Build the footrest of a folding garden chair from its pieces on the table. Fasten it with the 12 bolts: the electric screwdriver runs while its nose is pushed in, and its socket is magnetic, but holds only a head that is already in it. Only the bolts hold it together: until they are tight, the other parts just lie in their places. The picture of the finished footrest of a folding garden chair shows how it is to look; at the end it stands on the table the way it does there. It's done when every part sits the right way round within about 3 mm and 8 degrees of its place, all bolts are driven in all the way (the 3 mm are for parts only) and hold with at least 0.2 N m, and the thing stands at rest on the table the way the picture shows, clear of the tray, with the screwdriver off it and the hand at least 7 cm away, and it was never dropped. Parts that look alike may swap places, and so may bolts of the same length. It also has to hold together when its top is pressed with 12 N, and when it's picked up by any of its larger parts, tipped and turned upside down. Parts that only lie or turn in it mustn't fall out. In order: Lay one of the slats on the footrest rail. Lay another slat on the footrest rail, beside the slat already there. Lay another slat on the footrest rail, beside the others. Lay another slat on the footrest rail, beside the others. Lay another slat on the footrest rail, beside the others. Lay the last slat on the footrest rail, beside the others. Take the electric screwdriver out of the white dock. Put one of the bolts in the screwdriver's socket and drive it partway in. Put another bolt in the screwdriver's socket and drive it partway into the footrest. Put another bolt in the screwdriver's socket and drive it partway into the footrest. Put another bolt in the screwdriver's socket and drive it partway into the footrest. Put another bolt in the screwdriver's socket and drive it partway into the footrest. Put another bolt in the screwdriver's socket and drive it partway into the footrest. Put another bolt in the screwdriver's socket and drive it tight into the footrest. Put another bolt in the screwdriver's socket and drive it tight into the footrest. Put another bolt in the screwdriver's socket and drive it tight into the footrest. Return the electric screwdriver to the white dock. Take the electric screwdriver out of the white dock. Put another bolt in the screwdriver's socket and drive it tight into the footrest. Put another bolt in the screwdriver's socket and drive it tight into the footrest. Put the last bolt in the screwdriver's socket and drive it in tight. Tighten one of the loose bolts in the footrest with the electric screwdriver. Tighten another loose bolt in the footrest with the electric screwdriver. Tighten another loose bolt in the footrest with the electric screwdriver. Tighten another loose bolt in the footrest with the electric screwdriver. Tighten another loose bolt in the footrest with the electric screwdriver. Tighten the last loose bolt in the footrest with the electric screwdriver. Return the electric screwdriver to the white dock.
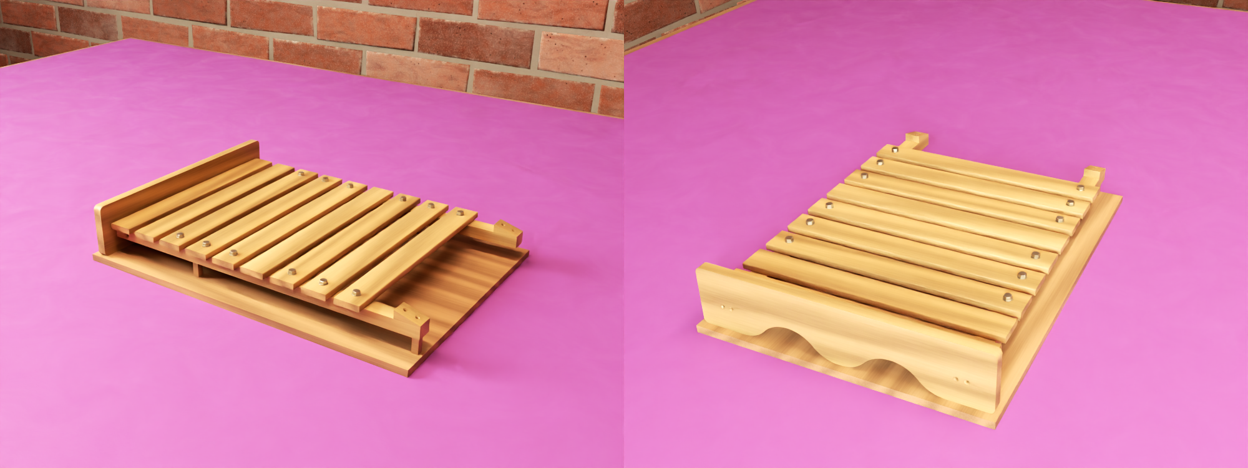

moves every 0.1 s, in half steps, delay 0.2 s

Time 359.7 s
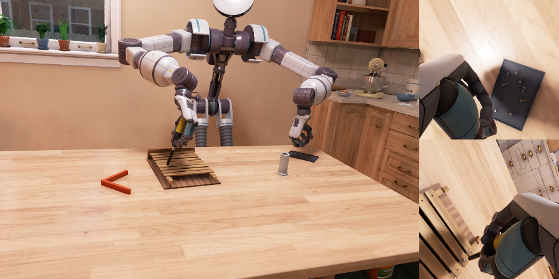C517 R478594556460590485555510417020t522538653i534578655m509580654e405521666 L630614640570568520561428533000t524451633i528435635m508444578e668542727

R585430521505514488500e536478474 L483486478476496470500
R591440527506514489500 L483488478475496472500
R593448530505514490500 L483486478470498473500
R595454531505514490500 L483488478469498474500i501503499
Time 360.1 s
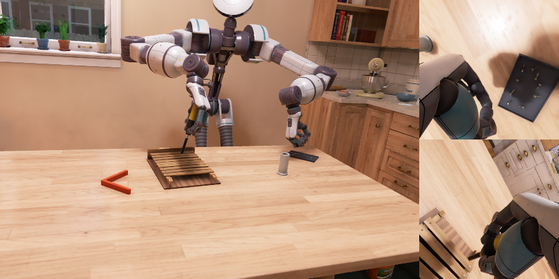C517 R493581559466594490549509413020t522538653i534578655m509580654e411517661 L627610634582555513543423548000t524451633i528435635m508444578e665540722

R596458533505512490500e548490470 L483486478469500477500
R596456533506512492500 L483486478467502478500
R594462534505512493500 L484486479464502481500e495504494
R596462533505510493500 L483486481464504484500t501496497
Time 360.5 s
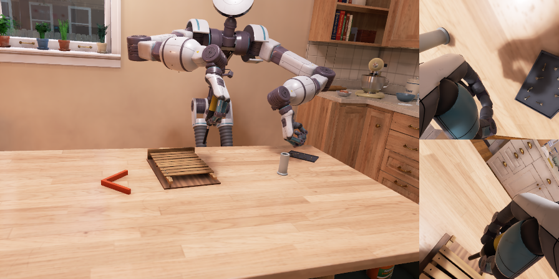C517 R513573566471596497542509410020t522538653i534578655m508580654e421515655 L624607629590543504531430564000t524451633i528436635m508444578e662542719

R599466533505510493500e562490474 L483486481463506485500
R600472534505510493500 L483492483464506487500
R600474537503510495500 L484490482462508488500
R597474540503510495500t500523492e568494480 L485490484462510491500t501496498
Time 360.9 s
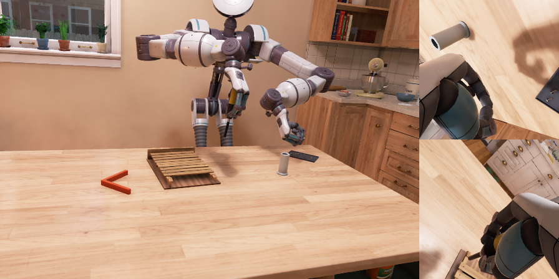C517 R533566572476597502535510407020t522538653i534578655m508580654e434514650 L621604625594533492526446580000t524451633i528435636m508444578e661543719

R597476543503512495500 L487490485462512494500i500503498
R598476544503512495500e573490483 L487490488463512495500
R599480543503510495500 L487490488463512495500
R601480541502510496500 L488492489462514496500e508510515
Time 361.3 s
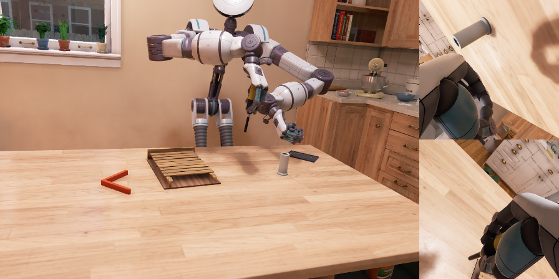C517 R553562580480598506528511405020t522538653i534578655m508580654e448513645 L618601621594525478530467590000t524451632i528435636m508444578e662546721

R599480543502510496500 L489492488463516498500
R599480545502510496500e584492492 L489490488463518501500
R599478545500512494500 L489490488464518502500
R599482545500512494500 L489490491464520502500
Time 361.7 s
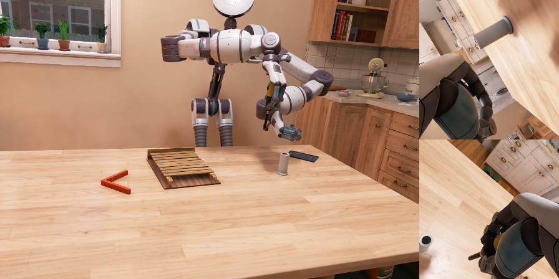C517 R573558589484598508522512403020t522538653i534578655m508580654e465513643 L615599617591517463539491592000t524451632i528435636m508444578e663548724

R598490547502512496500e589496501 L489494491466520504500
R595492547502512496500 L489490488469520504500
R593496551500514494500 L485484486479514503500
R589504555500514494500e584504511 L484482488489508499500
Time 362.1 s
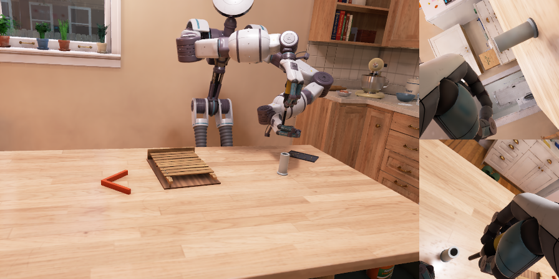C517 R593556598488599511513512402020t522538653i534578655m508580654e483512642 L613596614585510449550513586000t524451632i528435636m508444578e665550728

R583512557502514496500 L488488492
R572514554500512497500
R551518543 L500500500
R531514529499502499500 Le502494496
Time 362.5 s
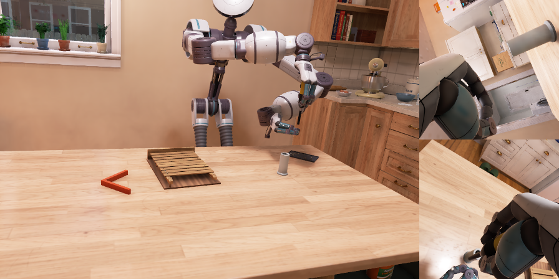C517 R610558608492599513504513401020t522538653i534578655m508580654e499514645 L610594613583507445553518583000t524451632i528435636m508444578e665551728

R511508512e507500502
hold
hold
hold
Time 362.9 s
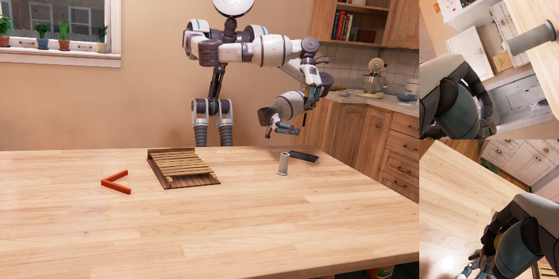C517 R614560612493599512503512401020t522538653i534578655m508580654e502514646 L610594613583507445553517583000t524451632i528435636m508444578e665550727

hold
hold
hold
hold
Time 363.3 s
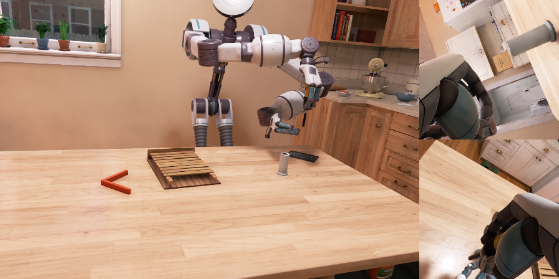C517 R614560612493599512503512401020t522538653i534578655m508580654e502514646 L610594613583507445553517583000t524451632i528435636m508444578e665550727

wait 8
Rm500486494
hold
R499498501500502500500
R491502505501508499500
R484508509500516497500
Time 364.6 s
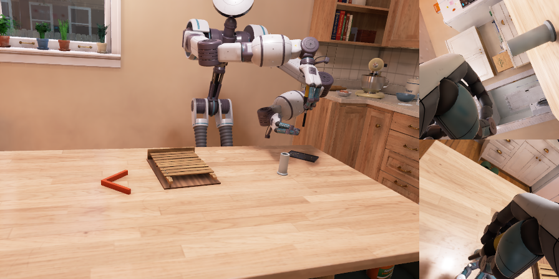C517 R614560612493599512503512401020t522538653i534578655m509580654e502515646 L610594613583507445553517583000t524451632i528435636m508444578e665550727

R481512509499522499500
R485512508500526500500
R491510505501530501500e515490502
R497510503501530501500e517472501
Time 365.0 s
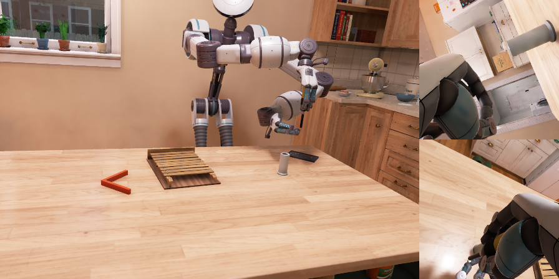C517 R611563614496599513489512401020t522538653i534578655m509580654e501517646 L610594613583507445553517583000t524451632i528435636m508444578e665550727

R500506500499526501500e517468501
R500504500499520501500e515476502
R499502499500516500500e513480502 L499498501t501497499
R497502497500512500500e507482502
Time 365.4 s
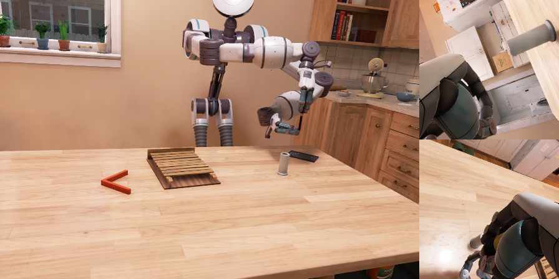C517 R611565614498599513471512405020t522538653i534578655m509580654e505513646 L610594613583507445553517583000t524451632i528435636m508444578e665550727

R497502497501508501500
R497502497500506500500
R499500499500504500500
R499502499
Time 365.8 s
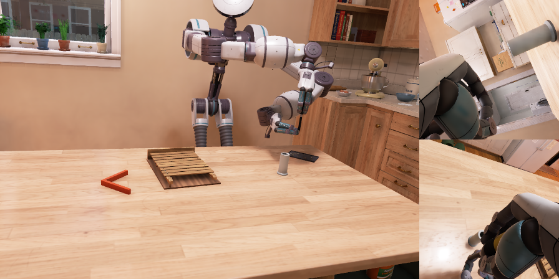C517 R611566613499599514465513407020t522538653i534578655m509580654e506511646 L610594613583507445553517583000t524451633i528435636m508444578e664550727

R499500499500502500500
R497502500
R499504501500502500500
R500506500
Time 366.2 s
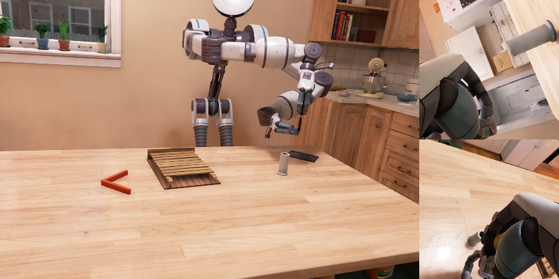C517 R610566613500599514463513408020t522538653i534578655m509580654e506511646 L610594613583507445553517583000t524451633i528435635m508444578e665550727

R500508500
R500508500
R500508500 Lt500496498
R499508501
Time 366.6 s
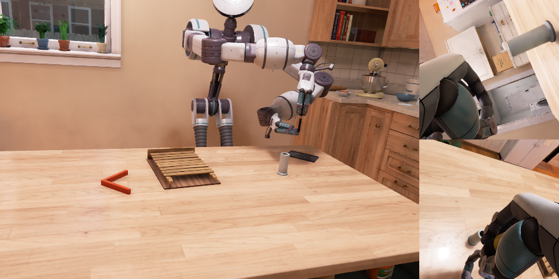C517 R610568613500599514463513408020t522538653i533578655m509580654e506512646 L610594613583507445553517583000t525451633i528435635m508444578e664550727

hold
hold
hold
hold
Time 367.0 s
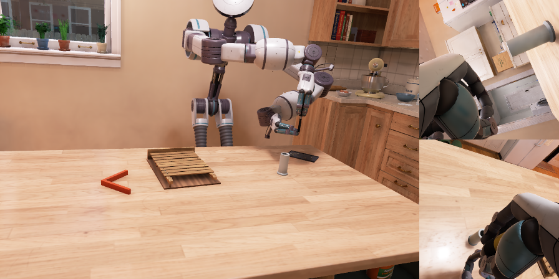C517 R610568613500599514463513408020t522538653i533578655m509580654e506512646 L610594613583507445553517583000t525451633i528435635m508444578e664550727

Rt501523492
hold
R500502500 Lm500500501
R500500500
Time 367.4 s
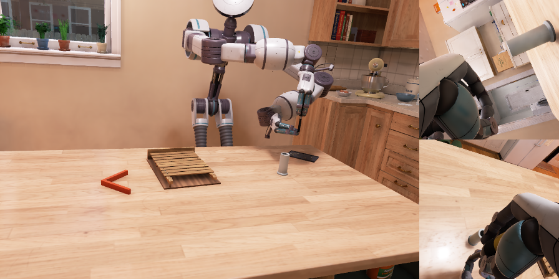C517 R610568613500599514463513408020t522538653i533578655m509580654e506512646 L610594613583507445553517583000t526451633i528436635m508444578e664550727

R499498501
R499498501 Lt498496498
hold
hold
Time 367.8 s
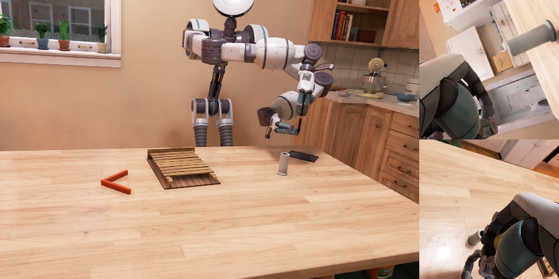C517 R610567613500599514463513408020t522538653i534578655m509580654e506512646 L610594613583507445553517583000t526451633i528436635m508444579e664550727

Lm500500499
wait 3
L500498500
R499498501
hold
R500496500499492501500
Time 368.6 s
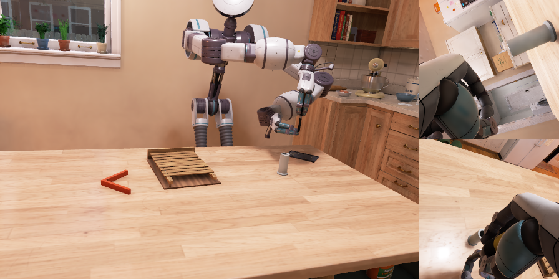C517 R610567613500599514463513408020t522538653i534578655m509580654e506512646 L610594613583507445553517583000t525451633i528436635m508444578e664550727

R500494500499478501500e483488493
R501494501500466500500
R500496503500460500500
R500496503500460500500 Lm500501502
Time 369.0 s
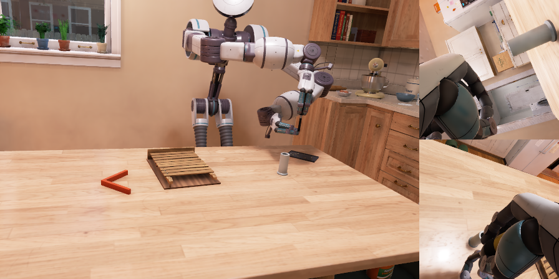C517 R610567613498599514475513404020t522538653i534578655m509580654e503511645 L610594613583507445553517583000t524451633i528435635m508444578e665550727

R500496500500460500500e466492492 Lm500501503
R500500500501468499500 Lt500497498
R499502499 Lm500500502
R499504499
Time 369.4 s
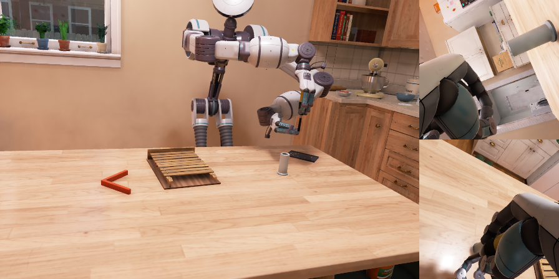C517 R610567613494599513501513401020t522538653i534578655m509580654e497510644 L610594613583507445553517583000t524451633i528435635m508445581e665550727

R500506500500500500500
R501506501
R501508501 Lt499497498
R500508500 Lt499496498
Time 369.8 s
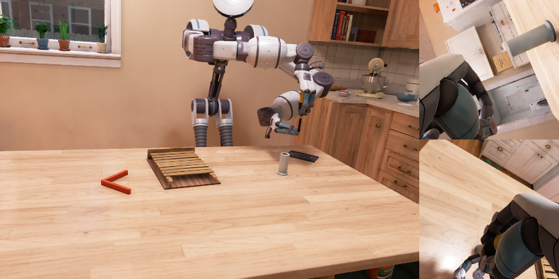C517 R610568613494599513503513401020t522538653i534578655m509580654e497511644 L610594613583507445553517583000t525451633i528435635m508445582e665550727

Lm500500499
R499504501 Lm500500498
Lm500500499
hold
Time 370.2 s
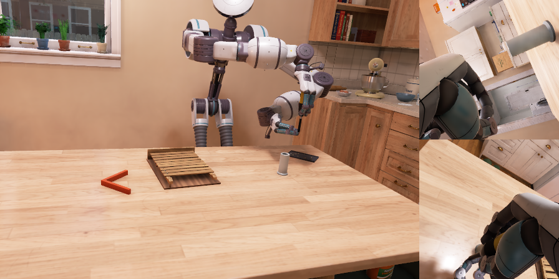C517 R610568613494599513503513401020t522538653i534578654m509580654e497511644 L610594613583507445553517583000t525451633i528435635m509445581e665550727

Lm500500501
hold
R500500500
R500498500
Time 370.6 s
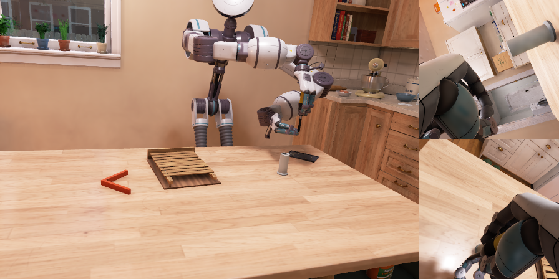C517 R610568613494599513503513401020t522538653i534578654m509580654e497511644 L610594613583507445553517583000t525451633i528436635m509445581e665550727

R500496500
hold
Lm500500501
R500500503
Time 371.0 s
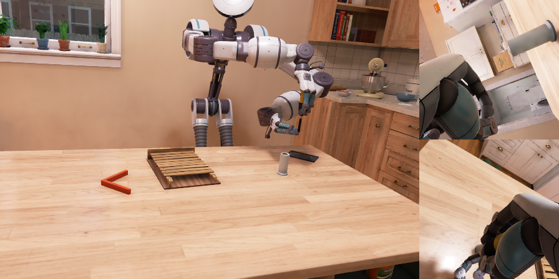C517 R610567613494599513503513401020t522538653i534578655m509580654e497511644 L610594613583507445553518583000t525451633i528436635m509445581e665550727

hold
hold
R500500500
hold
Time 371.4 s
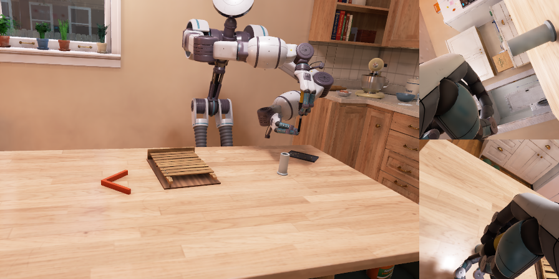C517 R610567614494599513503513401020t522538653i534578655m509580654e497511644 L610594613583507445553517583000t525451633i528436635m509445582e665550727

hold
hold
R500498500
R500496500500492500500
R499494501500478500500e482492498
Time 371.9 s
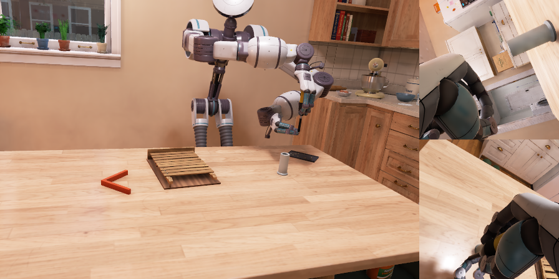C517 R610567613494599513503513401020t522538653i534578655m509580654e497511644 L610594613583507445553517583000t525451633i528436635m509445582e665550727

R499494501499466499500
R499496501499460499500 Lt500497499
R499500501500460500500
R500498503500460500500e471498494 Lt501497498
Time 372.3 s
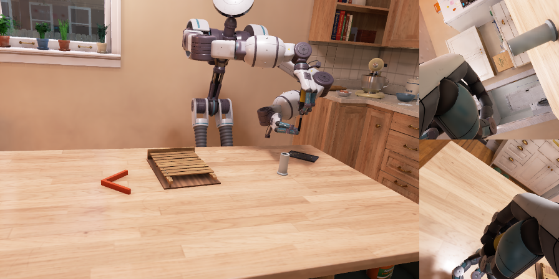C517 R610567614492599511523512404020t522538653i534578655m509580654e492510643 L610594613583507445553517583000t524450633i528436635m509445582e664549727

R501496501501468499500 Lt501496498i501503498m500500499
R500502503501482499500 Lm500500498
R501504501 Li500502499
R499506501 Lt500496498i500503499
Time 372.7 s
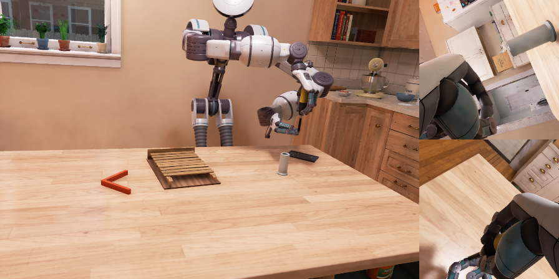C517 R610567614489599509543513411020t522538653i534578655m509580654e488510643 L610594613583507445553517583000t525450633i529437634m509445581e665550727

R499506501 Lm500499499
R499508501
hold
Lm500500499
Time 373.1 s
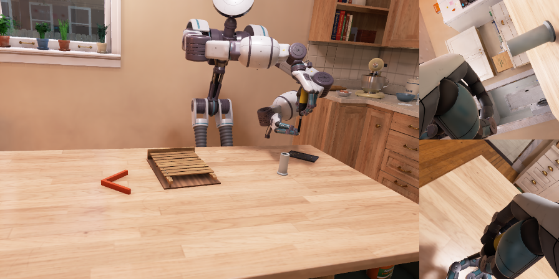C517 R610568614490599509544512411020t522538653i534578655m509580654e488511643 L610594613583507445553517583000t525451633i528437635m509444579e665550727

R497504500
hold
hold
R499504501
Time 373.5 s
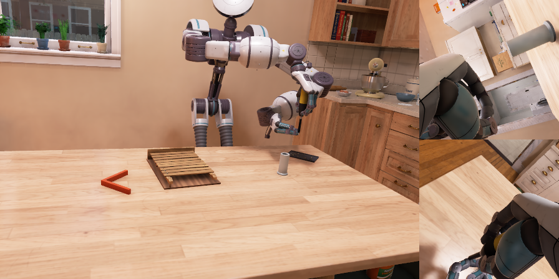C517 R610568614490599509544512411020t522539653i534578655m509580654e488511643 L610594613583507445553517583000t525451633i528437635m509444578e665550727

hold
R499500501
R499498501
R499496501
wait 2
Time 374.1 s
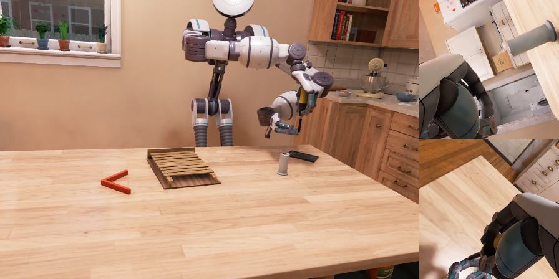C517 R610568614490599509544512411020t522539653i534578655m509580654e488511643 L610594613583507445553517583000t525451633i528437635m509444578e665550727

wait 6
Lt499497498m500500501
L501500499i500502500m500501503
L503502500t499497499i500501500m500501504
L501506501m500501504
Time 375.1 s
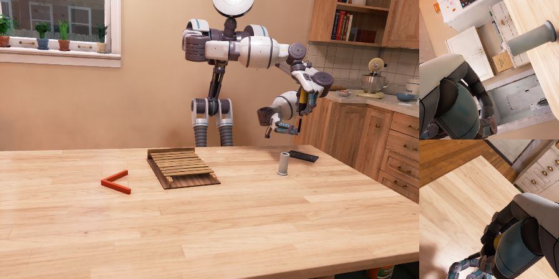C517 R610568614490599509544512411020t522539653i534578655m509580654e488511643 L610594613583507445553517583000t525451633i528437635m509444579e665550727

L501510501t500497499m500500503
Ri498490497 L500514500t500498499i500499500m500500504
L497518500t500499499m500500504
L494518502t500498499i500501499m500500504
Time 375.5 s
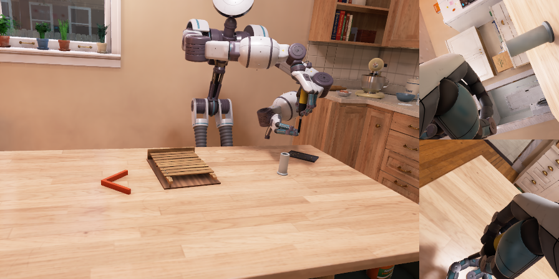C517 R610568614490599509544512411020t522539653i534578655m509580654e488511643 L610596613583507445553518583000t524450633i528437635m509445584e664551728

R500496500 L488518508
L484514512m500500501
L485510510i500501500
hold
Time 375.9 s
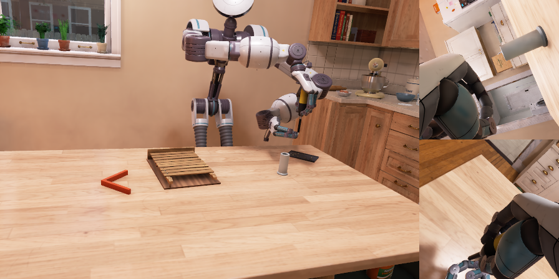C517 R610568614490599509544513411020t522539653i533578655m509580654e488511643 L609599614583507445553517583000t524450633i528436635m509445588e663553727

hold
hold
Li500501500
Li500501500m500500501
Li500501500
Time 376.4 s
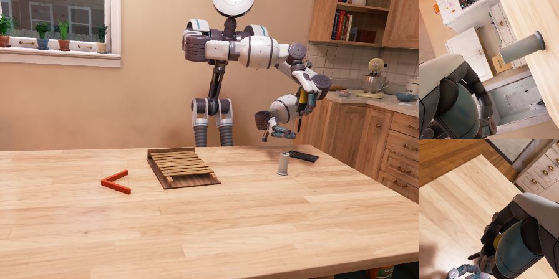C517 R610568614490599509544513411020t522539653i533578655m509580654e488511643 L608600615583507445553517583000t524450633i528436635m509445588e662554727

Lt500499499i500500499
Li500500499m500500501
Li500501500
Li500501500
Lm500500499
hold
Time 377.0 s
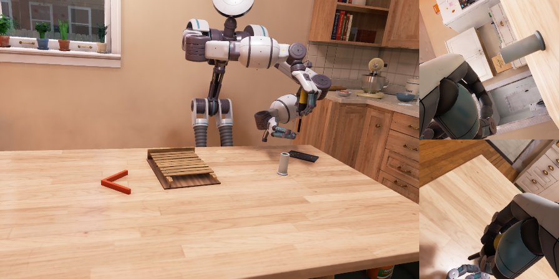C517 R610568614490599509544513411020t522539653i533578655m509580654e488511643 L608600615583507445553517583000t524450633i528436635m509446588e662554727

hold
hold
hold
hold
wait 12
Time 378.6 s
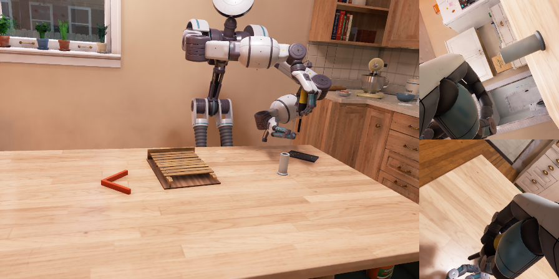C517 R610568614490599509544513411020t522539653i533578655m509580654e488511643 L608600615583507445553517583000t524450633i528436635m509446588e662554727

R499496499
R493488493
R484480482 L501500501
R461472465503500497500e461484495 L505502506503498500500
R436470450504500496500 L511506509507496499500
R414474443506500495500 L511508509519490497500e500488492
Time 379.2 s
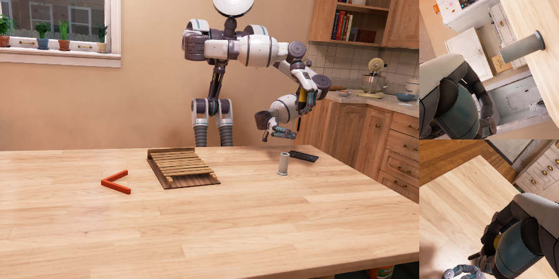C517 R607565610490599510544513411020t522539653i533578655m509580654e484509642 L608600615584508446553517583000t524450633i528436635m509446588e663554728

R403486442507498493500 L509506508529484496500
R397494444507498493500e401506503 L505504506533480495500
R395500449506500495500 L505506506536480495500
R399502456503500495500 L505504506536482498500
